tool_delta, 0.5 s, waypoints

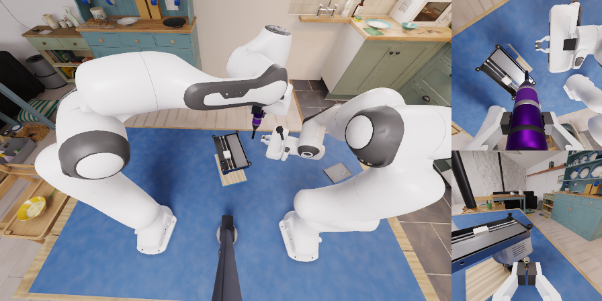R 203 677 526, -92 8 37, 37 0 93, 3. L 131 448 478, 0 100 1, 89 1 -46, 37. Camera 901, 0 83 55, 100 0 0

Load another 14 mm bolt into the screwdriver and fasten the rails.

R500500500500500500503 L574530535499501500463
